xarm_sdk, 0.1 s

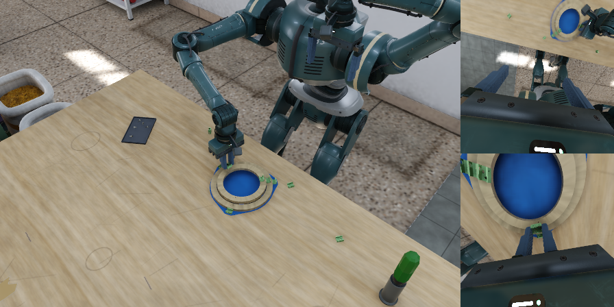R 445 -22 815, -1 0 -100, 99 -13 0, 20. L 285 207 1216, 0 0 -100, 0 -100 0, 110. Base. Camera 1043 619 1759, -48 -51 -72, -70 71 -3
right.set_servo_cartesian([444.9, -21.7, 815.5, -179.7, 0.2, 82.3])
right.set_gripper_position(151)
left.set_servo_cartesian([284.7, 207.1, 1215.7, 179.9, 0.0, 0.0])
left.set_gripper_position(850)
base.move(0.0, 0.0, 0.0)

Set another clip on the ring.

right.set_servo_cartesian([444.8, -20.7, 809.5, -179.7, 0.2, 82.4])
right.set_gripper_position(0)
